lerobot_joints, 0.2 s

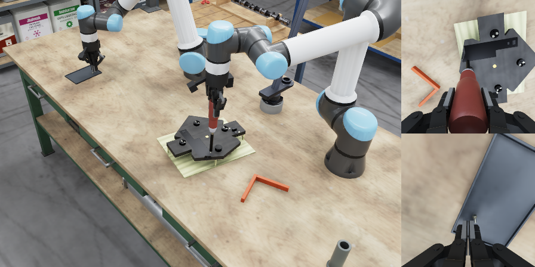R joints -52 17 120 137 91 99, 461 -727 40, -2 -1 -100, 49 -87 0, 1. L joints 25 2 101 103 90 3, 453 87 261, 0 0 -100, -38 -93 0, 36. Camera 1241 849 1063, -53 -55 -64, -74 67 4
{"right_j1.pos": -52.1, "right_j2.pos": 17.1, "right_j3.pos": 120.4, "right_j4.pos": 137.0, "right_j5.pos": 91.2, "right_j6.pos": 98.8, "right_grip.pos": 1, "left_j1.pos": 25.3, "left_j2.pos": 2.1, "left_j3.pos": 100.6, "left_j4.pos": 102.6, "left_j5.pos": 90.1, "left_j6.pos": 3.1, "left_grip.pos": 42}

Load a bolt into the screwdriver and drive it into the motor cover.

{"right_j1.pos": -52.7, "right_j2.pos": 16.4, "right_j3.pos": 119.2, "right_j4.pos": 135.3, "right_j5.pos": 91.2, "right_j6.pos": 94.2, "right_grip.pos": 18, "left_j1.pos": 25.3, "left_j2.pos": 2.2, "left_j3.pos": 100.4, "left_j4.pos": 102.3, "left_j5.pos": 90.1, "left_j6.pos": 3.1, "left_grip.pos": 0}
